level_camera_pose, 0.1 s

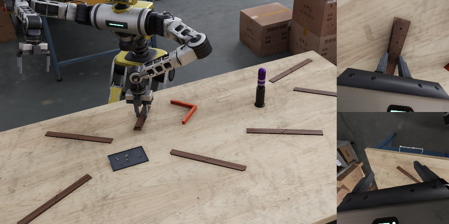R -662 910 1622, -14 94 -31, 79 30 54, 110. L -194 1108 1511, 1 100 0, 98 -1 -20, 27. Base. Camera 1139, -4 59 81, 100 7 0
R334728656486594469579530554110 L452777628501600500598499480027 B500500500

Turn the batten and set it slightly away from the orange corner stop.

L452779627501600500598499480015
